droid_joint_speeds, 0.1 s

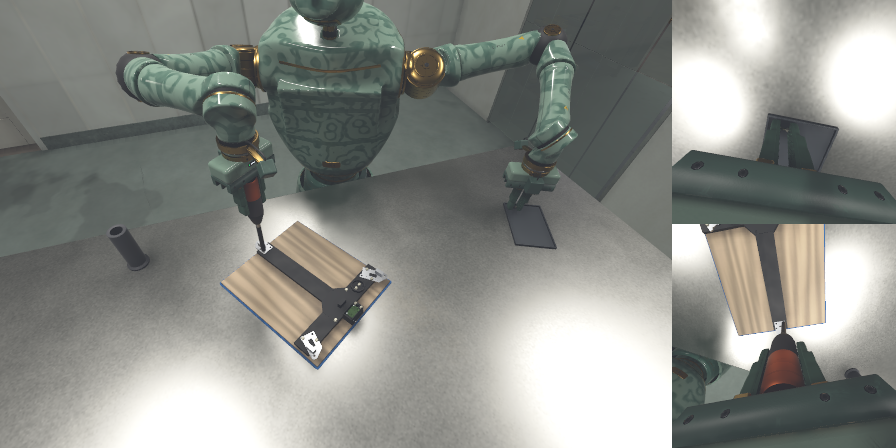R joints 128 25 -92 86 147 -120 42, 583 -115 179, 0 -2 -100, 86 -50 1, 35. L joints 66 109 -64 120 118 -83 -147, 361 513 15, 0 0 -100, 6 100 0, 12. Torso joints 141. Base. Camera 1053 93 643, -68 -6 -73, -9 100 0

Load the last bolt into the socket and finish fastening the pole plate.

[0.00, 0.00, 0.00, 0.00, 0.00, 0.00, 0.00, 0.77, 0.00, 0.00, 0.00, 0.00, 0.00, 0.00, 0.00, 1.00, 0.000, 0.000, 0.000, 0.00]
